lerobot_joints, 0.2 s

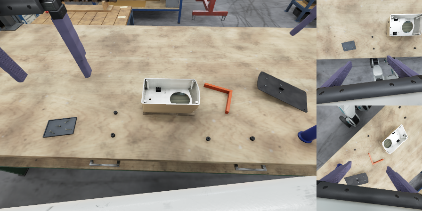R joints 13 119 12 114 -54 85 -96, 363 -366 1123, 24 9 -97, 81 53 25, 128. L joints 115 46 -86 108 -66 105 -114, 394 194 1086, 1 -1 -100, 0 -100 1, 128. Torso joints 332. Base. Head -5 55. Camera 142 -7 1291, 58 -5 -82, -9 -100 0
{"right_j1.pos": 13.2, "right_j2.pos": 118.9, "right_j3.pos": 12.1, "right_j4.pos": 114.4, "right_j5.pos": -54.4, "right_j6.pos": 85.2, "right_j7.pos": -95.7, "right_grip.pos": 100, "left_j1.pos": 115.3, "left_j2.pos": 45.9, "left_j3.pos": -85.9, "left_j4.pos": 107.6, "left_j5.pos": -65.9, "left_j6.pos": 105.1, "left_j7.pos": -114.3, "left_grip.pos": 100, "t1.pos": 332.5, "forward.pos": 0.0, "left.pos": 0.0, "turn_left.pos": 0.0, "pan.pos": -5.2, "tilt.pos": 54.6}

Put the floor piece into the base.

{"right_j1.pos": 21.7, "right_j2.pos": 115.8, "right_j3.pos": 2.8, "right_j4.pos": 111.6, "right_j5.pos": -57.4, "right_j6.pos": 85.5, "right_j7.pos": -84.8, "right_grip.pos": 100, "left_j1.pos": 115.3, "left_j2.pos": 45.9, "left_j3.pos": -85.9, "left_j4.pos": 107.6, "left_j5.pos": -66.0, "left_j6.pos": 105.1, "left_j7.pos": -114.3, "left_grip.pos": 100, "t1.pos": 332.8, "forward.pos": 0.0, "left.pos": 0.0, "turn_left.pos": 0.0, "pan.pos": -5.2, "tilt.pos": 54.6}
